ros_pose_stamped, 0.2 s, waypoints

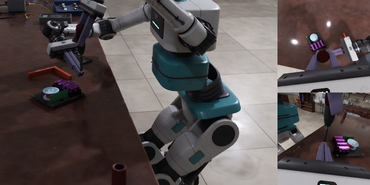R 447 -21 57, -39 80 -45, 90 44 0, 1. L 452 -4 194, 41 12 -91, 31 -95 1, 37. Base. Camera 589 1675 758, -20 -88 -42, -98 21 4
right_pose: {position: {x: 0.4472, y: -0.0215, z: 0.0573}, orientation: {x: -0.449, y: -0.723, z: -0.279, w: 0.444}}
right_gripper: {position: 0.0014}
left_pose: {position: {x: 0.4521, y: -0.0041, z: 0.1940}, orientation: {x: -0.964, y: -0.153, z: -0.216, w: 0.030}}
left_gripper: {position: 0.0373}
base: {forward: 0.0000, left: 0.0000, turn_left: 0.000}

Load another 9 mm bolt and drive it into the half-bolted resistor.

right_pose: {position: {x: 0.4473, y: -0.0220, z: 0.0579}, orientation: {x: -0.449, y: -0.723, z: -0.280, w: 0.445}}
right_gripper: {position: 0.0000}
left_pose: {position: {x: 0.4519, y: -0.0025, z: 0.1941}, orientation: {x: -0.948, y: -0.232, z: -0.211, w: 0.052}}
left_gripper: {position: 0.0255}
